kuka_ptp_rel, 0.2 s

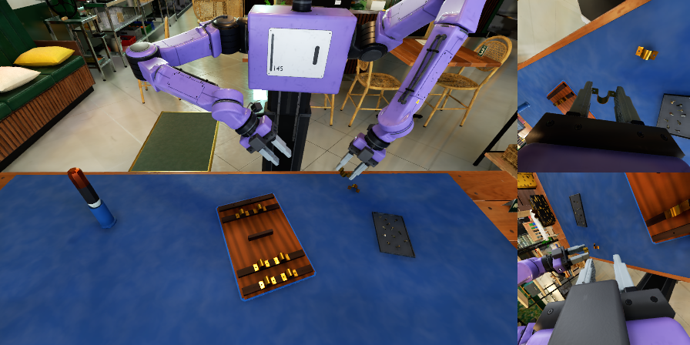R joints 79 54 90 116 -59 -54 65, 440 -32 202, 0 71 -71, 0 -71 -71, 36. L joints 140 23 4 127 15 -19 -40, 382 188 116, 0 -39 -92, 40 84 -36, 41. Torso joints 769. Base. Camera 989 -58 634, -74 -5 -68, -9 100 2

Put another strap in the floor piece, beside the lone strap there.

R: PTP_REL {A1 0.04, A2 -0.05, A3 -0.03, A4 0.03, A5 -0.07, A6 0.02, A7 0.10}
L: PTP_REL {A1 -2.54, A2 2.83, A3 6.03, A4 -1.92, A5 -4.39, A6 -0.68, A7 -6.45}
L: GRIP(31.2)
